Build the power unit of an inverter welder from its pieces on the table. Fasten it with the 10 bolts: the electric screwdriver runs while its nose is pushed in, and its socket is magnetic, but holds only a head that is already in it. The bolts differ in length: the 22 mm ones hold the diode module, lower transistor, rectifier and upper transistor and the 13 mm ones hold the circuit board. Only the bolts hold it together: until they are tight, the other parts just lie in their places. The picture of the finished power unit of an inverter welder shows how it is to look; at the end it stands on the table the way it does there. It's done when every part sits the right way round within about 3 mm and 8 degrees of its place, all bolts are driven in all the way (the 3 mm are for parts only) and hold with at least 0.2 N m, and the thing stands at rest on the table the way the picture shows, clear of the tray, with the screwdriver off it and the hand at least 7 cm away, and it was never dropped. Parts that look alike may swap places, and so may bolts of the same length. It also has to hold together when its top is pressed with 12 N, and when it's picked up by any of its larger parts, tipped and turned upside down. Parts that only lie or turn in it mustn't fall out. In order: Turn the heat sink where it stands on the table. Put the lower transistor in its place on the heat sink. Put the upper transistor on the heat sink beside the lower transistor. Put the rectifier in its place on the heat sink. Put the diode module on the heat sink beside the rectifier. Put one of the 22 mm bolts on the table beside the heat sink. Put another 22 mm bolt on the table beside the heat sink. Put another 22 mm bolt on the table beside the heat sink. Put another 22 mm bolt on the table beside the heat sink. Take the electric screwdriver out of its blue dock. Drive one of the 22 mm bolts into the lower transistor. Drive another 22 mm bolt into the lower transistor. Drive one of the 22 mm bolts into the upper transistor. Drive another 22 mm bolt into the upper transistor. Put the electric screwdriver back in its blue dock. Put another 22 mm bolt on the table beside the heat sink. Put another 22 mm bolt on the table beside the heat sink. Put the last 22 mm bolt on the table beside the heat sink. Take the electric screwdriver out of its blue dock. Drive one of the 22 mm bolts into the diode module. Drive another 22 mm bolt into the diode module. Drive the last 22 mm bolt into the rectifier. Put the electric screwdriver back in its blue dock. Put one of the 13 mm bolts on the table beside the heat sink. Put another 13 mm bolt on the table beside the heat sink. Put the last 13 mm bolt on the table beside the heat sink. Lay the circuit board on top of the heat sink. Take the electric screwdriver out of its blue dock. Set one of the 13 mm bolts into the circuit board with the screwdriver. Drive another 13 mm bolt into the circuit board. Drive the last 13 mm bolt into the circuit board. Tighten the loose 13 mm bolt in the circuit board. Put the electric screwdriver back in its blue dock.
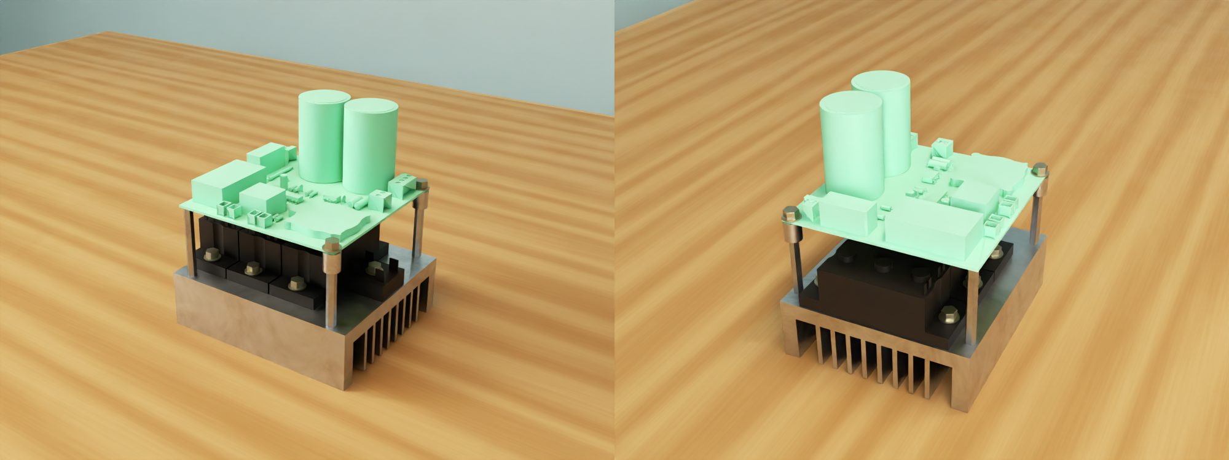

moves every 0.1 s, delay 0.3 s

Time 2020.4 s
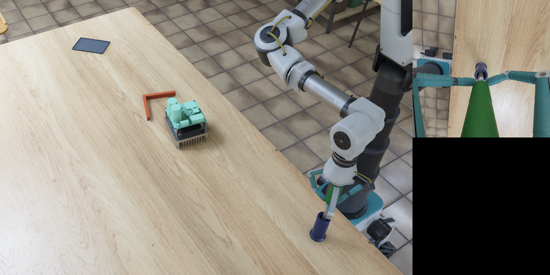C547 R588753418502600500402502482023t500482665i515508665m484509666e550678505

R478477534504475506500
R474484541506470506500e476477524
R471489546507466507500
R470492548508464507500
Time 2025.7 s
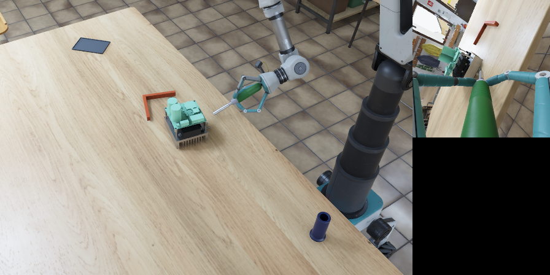C547 R523776553414537466537593509022t500483665i515509666m484510666e557677617

hold
hold
hold
hold
hold
hold
hold
hold
hold
hold
hold
hold
hold
Ri476490484
hold
hold
hold
hold
hold
Rt500513492
hold
hold
hold
hold
Rm523490487
hold
Ri476491483
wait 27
Ri475490482
hold
hold
hold
hold
hold
hold
hold
hold
hold
hold
hold
hold
Rt500512493
hold
hold
hold
hold
hold
hold
hold
Rm524490487
hold
hold
hold
hold
hold
hold
Ri475491481
hold
hold
hold
hold
hold
hold
hold
hold
hold
hold
hold
hold
hold
hold
Rm524491487
hold
hold
hold
hold
hold
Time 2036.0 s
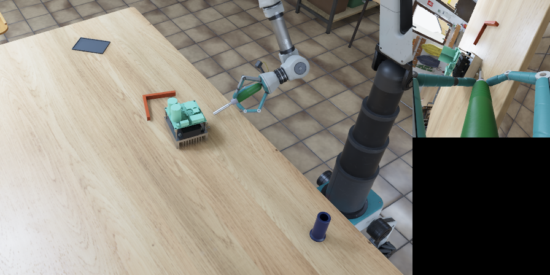C547 R523776553414537466537593509023t500483665i514509665m484510666e557677617

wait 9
Ri474490480
hold
hold
hold
R499499500500499500500
R495500500500497500500
R490502501500494500500
R485503501500491499500
R483504501500491499500
R485503498500493499500
R489502497500496500500
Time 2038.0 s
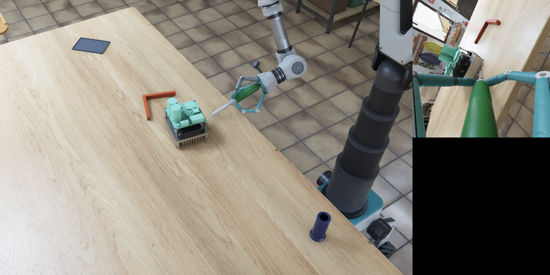C547 R520777552415537462536593510023t500483665i514509665m484510666e557676617

R493501497500498500500
R496500497t500511493
hold
hold
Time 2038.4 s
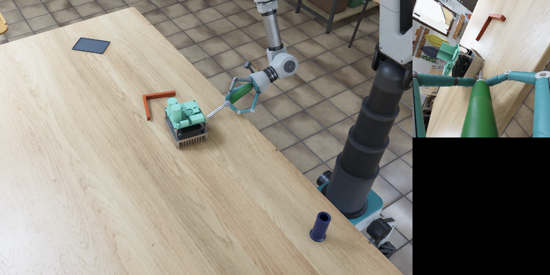C547 R516779552418537456535593513023t500483665i514509665m484510666e556673618

hold
hold
hold
hold
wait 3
